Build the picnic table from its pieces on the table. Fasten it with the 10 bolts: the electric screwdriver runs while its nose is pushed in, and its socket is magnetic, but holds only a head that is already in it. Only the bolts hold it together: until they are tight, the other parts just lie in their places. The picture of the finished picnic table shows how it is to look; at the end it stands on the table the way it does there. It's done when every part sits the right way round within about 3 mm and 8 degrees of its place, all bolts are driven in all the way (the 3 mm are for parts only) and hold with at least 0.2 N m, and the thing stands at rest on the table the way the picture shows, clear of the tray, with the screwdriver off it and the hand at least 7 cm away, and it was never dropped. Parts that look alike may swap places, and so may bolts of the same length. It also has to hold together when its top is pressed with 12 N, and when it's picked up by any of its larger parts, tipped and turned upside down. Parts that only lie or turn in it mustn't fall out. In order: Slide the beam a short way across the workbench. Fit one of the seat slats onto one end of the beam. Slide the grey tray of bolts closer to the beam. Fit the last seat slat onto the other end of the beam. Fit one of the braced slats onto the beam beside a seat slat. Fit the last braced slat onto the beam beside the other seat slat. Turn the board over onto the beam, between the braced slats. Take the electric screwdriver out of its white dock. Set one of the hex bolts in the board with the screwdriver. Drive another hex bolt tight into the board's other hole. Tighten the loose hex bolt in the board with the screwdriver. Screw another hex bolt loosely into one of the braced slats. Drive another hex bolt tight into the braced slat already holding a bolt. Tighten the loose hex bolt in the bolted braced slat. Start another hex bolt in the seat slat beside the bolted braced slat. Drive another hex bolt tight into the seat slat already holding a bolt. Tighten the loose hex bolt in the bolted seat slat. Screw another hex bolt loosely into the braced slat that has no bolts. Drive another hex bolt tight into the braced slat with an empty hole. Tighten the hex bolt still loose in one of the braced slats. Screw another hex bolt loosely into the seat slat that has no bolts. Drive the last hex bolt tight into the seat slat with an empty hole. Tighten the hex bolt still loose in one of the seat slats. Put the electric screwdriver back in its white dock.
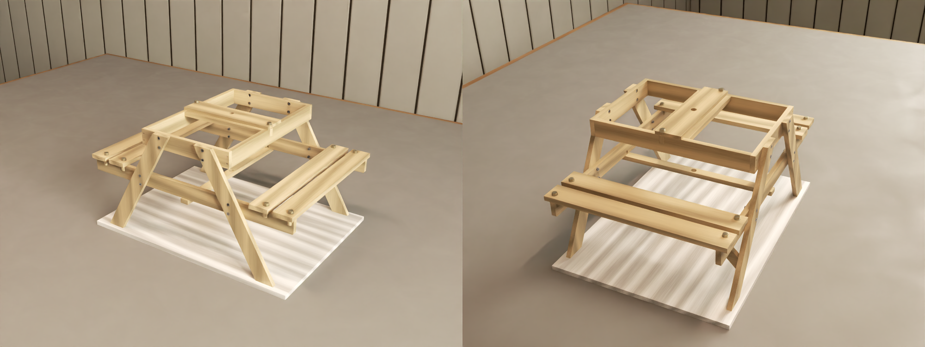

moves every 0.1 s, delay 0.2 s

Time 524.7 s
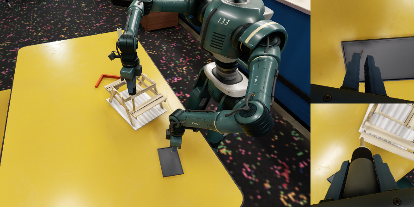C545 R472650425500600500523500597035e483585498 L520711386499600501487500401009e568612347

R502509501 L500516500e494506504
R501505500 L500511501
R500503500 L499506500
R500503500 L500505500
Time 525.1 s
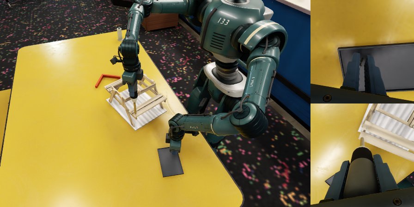C545 R474655425500600500523500597035e483588498 L520718387499600501487500401009e566616349

L500504500
hold
L500501500
hold
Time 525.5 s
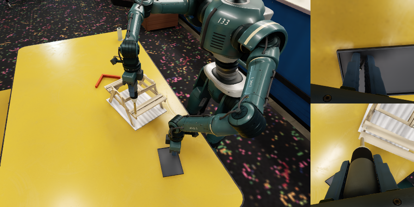C545 R474655425500600500523500597035e483588498 L520720387499600501487500401009e565617350

hold
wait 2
R499499500 L499501500
R499501499e501498498
R500503499 L498501500500500500491
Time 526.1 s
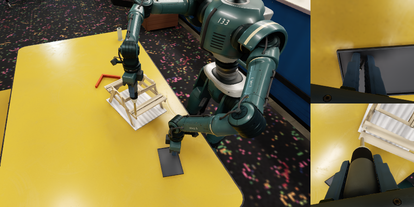C545 R474656425500600500523500597035e483588498 L520720387499600501487501401009e565617350

R500502499
R500503500
R499505500
R500505500
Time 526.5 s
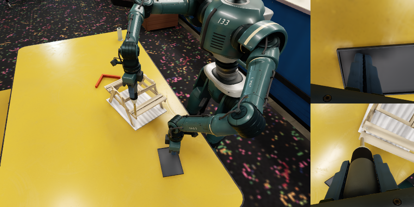C545 R473656425500600500523500597035e483588497 L519720387499600501487501401001e565617350

R500504499
L501495500500499500500
R501504500 L501484500501495500500
L499475499502488500500
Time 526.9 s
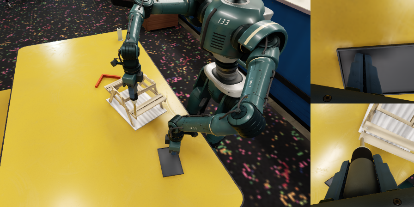C545 R473657425500600500523500597035e483589497 L520719387499600501487500401001e565617350

R501503501 L498474498503477499500
L498478499504469498500
R500503501 L497480499504467497500
R499503501 L497481499504466497500e507492496
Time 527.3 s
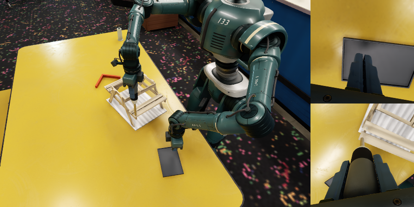C545 R474657425499600500523500597035e483589497 L519710386499600504512504401001e569613347

R498503500 L497481499504466497500
L497481499504466496500
R500503500 L497481499504466495500
L497481499504466494500
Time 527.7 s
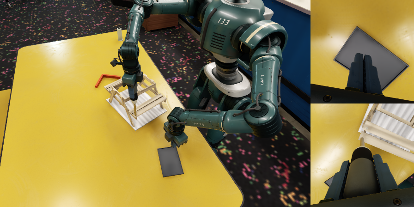C545 R473657425500600500523500597035e483589497 L518700385500599511565508424001e574610345

R500503500 L497481499503466494500
L497481498503466494500e504492498
L498481498504467493500
R500503500 L497481499504467492500
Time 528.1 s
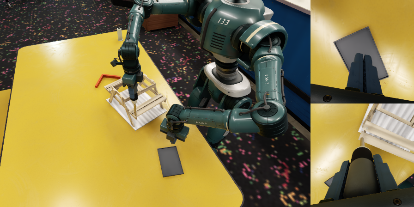C545 R473657425500600500523500597035e483589497 L517693385501599515592505460001e577608344

L497481499503467492500
L496481499503467491500
L496481499503467491500
L496481499503467490500e501491499
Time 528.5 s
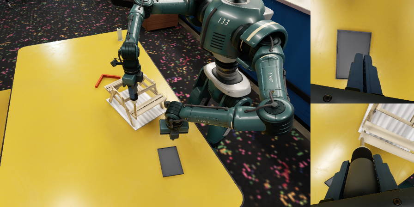C545 R473657425500600500523500597035e483589497 L517684384502598522599495510001e579605343

L496480499503467489500
L496480500503467489500
L497480500503467489500
L498481499503468488500
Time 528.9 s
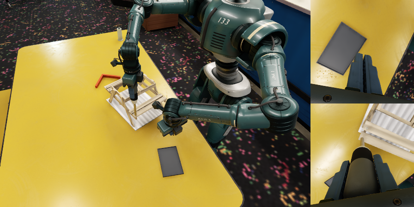C545 R473657425500600500523500597035e483588497 L515676384505596528581480555001e579602343

L498481498502468487500
L497481498502468487500e500491500
L497481499502469487500
L498482499503469486500
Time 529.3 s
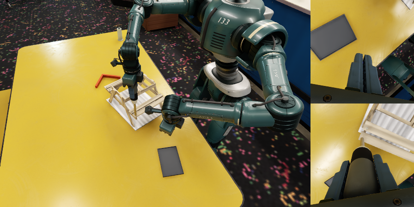C545 R473657425500600500523500597035e483588497 L515667384506594535541466585001e581600342

L498482499503469485500
L497480499502469485500
L497480499501469484500
L497480499502469484500e499490501
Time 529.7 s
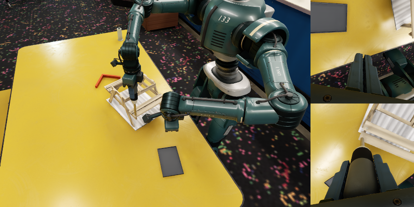C545 R473657425500600500523500597035e483588497 L514658383507591542490459591001e581597342

Re500505501 L497481499502470483500
L497482499502470483500e498491501
L497482499502471482500
L495480499501471482500
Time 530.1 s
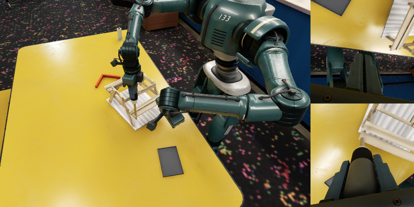C545 R474657425500600500523500597035e483588497 L512649383509587549436467570001e581594342

L496483499501472482500
L496483499501475484500
L498486500501480486500
L498489500501484489500e499493502
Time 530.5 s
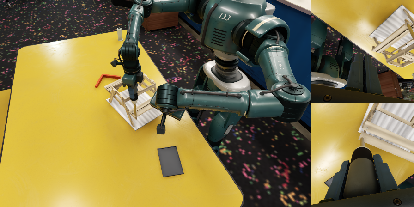C545 R473657425500600500523500597035e483588497 L510641383509584554410484540001e580591342

L499491499501487490500
L499493499501490493500
L499496499500495497500
hold
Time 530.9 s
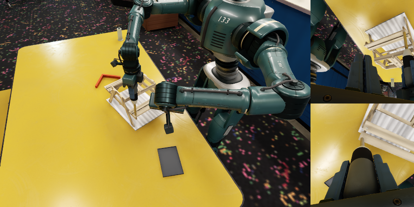C545 R473657425500600500523500597035e483589497 L510636383510581558401500517001e579588343

hold
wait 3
R500501500
R500499501
R501499504497500502500
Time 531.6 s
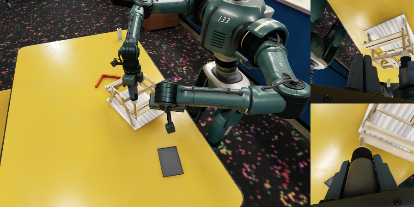C545 R473657425500600500523500597035e483589497 L510636383509581558401500515001e579588343

R504500508493500504500
R506502513489500506500
R508503516487500508500
R508505517486500508500
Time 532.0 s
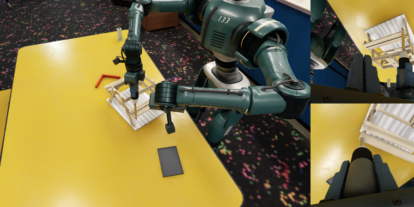C545 R475657428494599491523510597035e480587506 L510636383509581558401500515001e579588343

R508505516487500508500
R507505514489500507500
R505505512491500505500
R503503508494500503500
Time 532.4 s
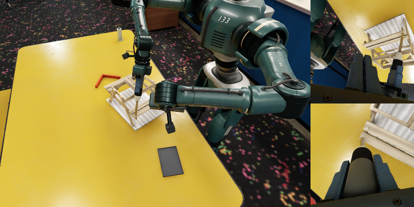C545 R479659436483594471520532592035e478587522 L510636383509581558401500515001e579588343

R502500503
R502495502e501494499
R503490503
R504481505499499500500
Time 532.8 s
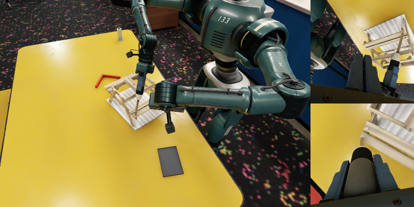C545 R480659438481592466519538591035e478587526 L509636383509581558401500515001e579588343

R505473508498498501500
R507464510496494502500
R510457512493491502500e507482531 L500500501
R512453512491489503500 L496499509
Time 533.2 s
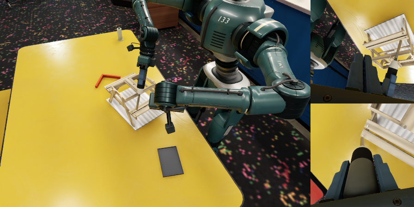C545 R483649441481591462515540590035e479582533 L510636383509581558401500515001e579588343

R513453512491489503500 L490499519
R512455512492490504500 L484500530
R511453511492490504500e514489531 L479500538
R512453511491490504500 L478500542
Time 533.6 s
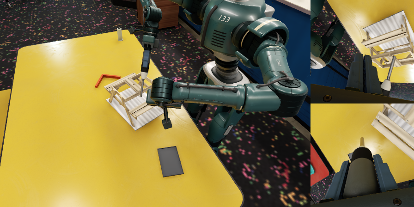C545 R487631446484585450501551586035e482577544 L506636388509581558401500516001e577587343

R512454511491490505500 L479499543
R511458511491491505500 L479498543e470494516
R509462509492492504500e513497522 L479497541
R507471506494494504500 L484494535
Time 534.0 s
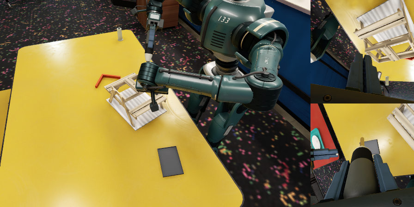C545 R492612451487577437485561578035e488574557 L497636406510581558401501516001e564587348

R505480503496496503500 L490491529
R503490501 L496491519
L499491512
R500499500499500500500 L501494506
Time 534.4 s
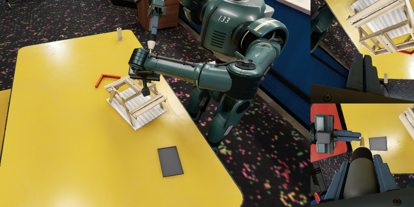C545 R495601454489571431476566571035e492573564 L491632421509581558401501516001e553583355

hold
L500500500
hold
hold
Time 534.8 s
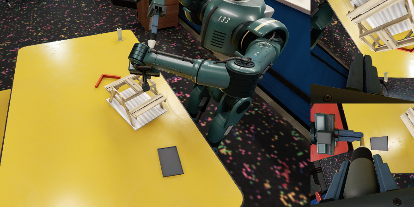C545 R495601454489571430476566571035e492573565 L491631423509581558401500515001e552582356

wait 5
L500498502
L500495504
L500494505
L500495504
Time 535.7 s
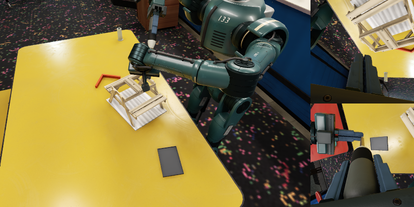C545 R495601453489571430476566571035e492573565 L490630423509581558401500515001e552582356

L500496503
L501496502
R500499500500495505500 L501497502
R500499500502488512500 L501497502
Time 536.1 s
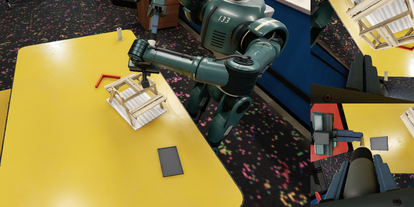C545 R495601454489571430476566571035e492573565 L490629425509581558401500516001e551581357

R500499501503481519500 L501498502
R500500501504477523500 L501498502
R500500500505475525500
R500499499505474526500e500499498
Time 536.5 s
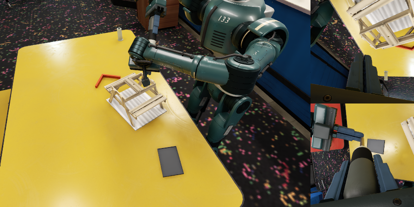C545 R495600454489570430454559566035e492574565 L491628426509581558401500515001e551581357

R500500499504475525500 L499499501
R500500499503478522500 L498498501
L498498500
R500500500499505495500 L500498500
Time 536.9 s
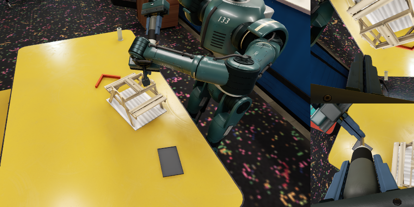C545 R495600453489571430415530544035e492574564 L491628426509581558401500515001e551581357

R501500499497517482500 L501498500
R501500499496523476500 L503498500
R501500499496526474500e501494499 L502499501
R500501500496527474500 L501500503
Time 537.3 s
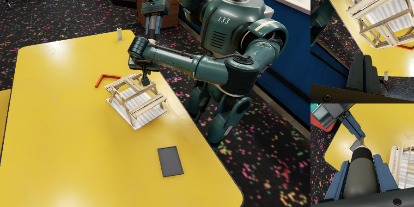C545 R494600453489570430417532545035e492575565 L491627425509581558401500516001e551581357

R500501500496525476500 L499501503
R499501500496522478500 L498500503
R500500499497516484500 L498499501
R501500499498508492500 L500499500
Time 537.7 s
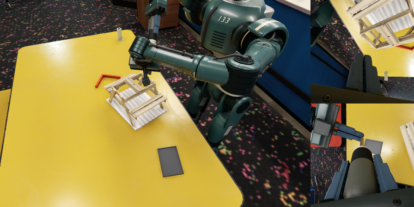C545 R495600454489571430456560567035e492573565 L491628426509581557401500516001e551581357

L501499499
hold
R500499500
hold
